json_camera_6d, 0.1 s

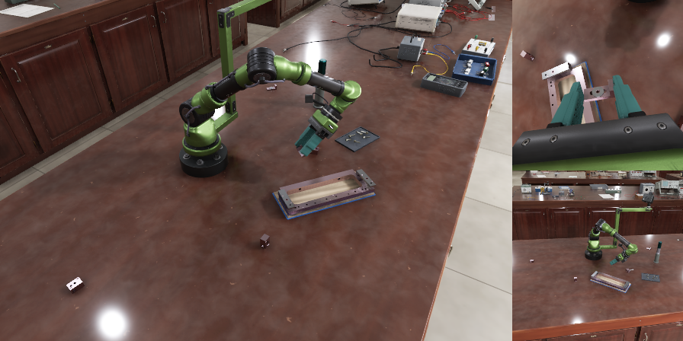R 148 -73 1174, -61 75 26, -20 -46 87, 45. Camera 1572, -2 -77 -63
{"arm": {"position": [0.148, -0.073, 1.174], "rotation": [-0.765, -0.479, -0.431, -0.200, -0.459, 0.865], "gripper": 0.045}}

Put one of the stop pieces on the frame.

{"arm": {"position": [0.134, -0.038, 1.138], "rotation": [-0.655, -0.544, -0.524, -0.260, -0.489, 0.832], "gripper": 0.035}}
